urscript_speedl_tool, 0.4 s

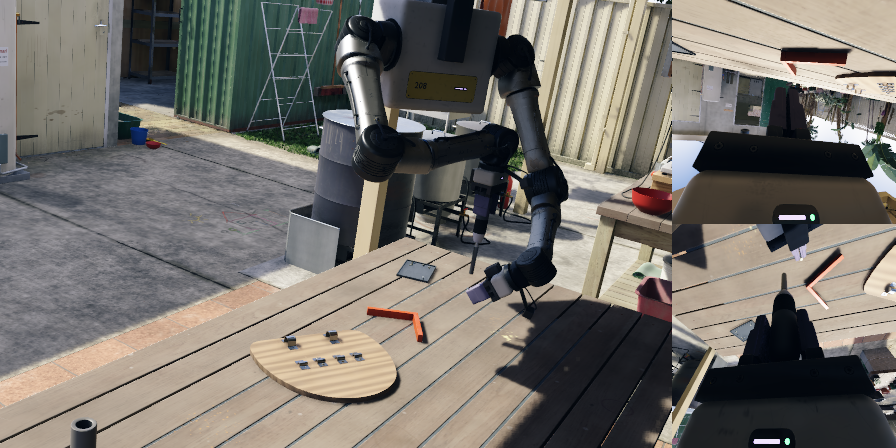R 434 479 1785, 0 100 0, -60 0 -80, 31. L 440 689 1736, -69 65 31, -41 1 -91, 2. Base. Camera 801, 4 30 95, 99 -13 0

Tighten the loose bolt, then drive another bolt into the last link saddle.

speedl(in_tool([0.021, 0.050, 0.009, 0.00, 0.00, 0.03]), a=5) # right
rq_move(255) # right
speedl(in_tool([0.000, 0.000, 0.000, 0.00, 0.00, 0.00]), a=5) # left
rq_move(247) # left
set_base([0.000, 0.000, 0.000])
